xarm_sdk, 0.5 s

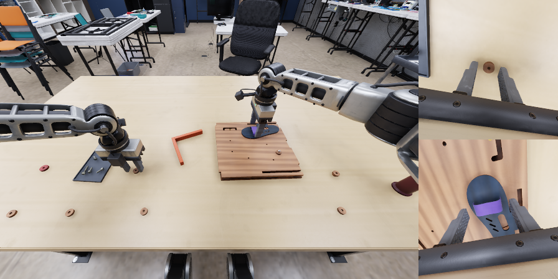R 562 -185 814, 0 0 -100, 100 4 0, 69. L 394 255 782, 0 0 -100, 0 -100 0, 36. Base. Head 0 47. Camera 120 0 1216, 68 0 -73, 0 -100 0
right.set_servo_cartesian([561.9, -184.8, 814.0, 179.7, -0.3, 92.1])
right.set_gripper_position(534)
left.set_servo_cartesian([394.1, 255.2, 781.6, 179.9, 0.3, 0.0])
left.set_gripper_position(276)
base.move(0.0, 0.0, 0.0)
head.move(0.0, 46.9)

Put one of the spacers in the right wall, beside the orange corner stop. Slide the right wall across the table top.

right.set_servo_cartesian([561.1, -183.6, 801.5, 179.7, -0.2, 92.1])
left.set_servo_cartesian([394.1, 254.9, 773.2, 179.9, 0.1, -0.1])
base.move(-0.2, 0.0, 0.0)
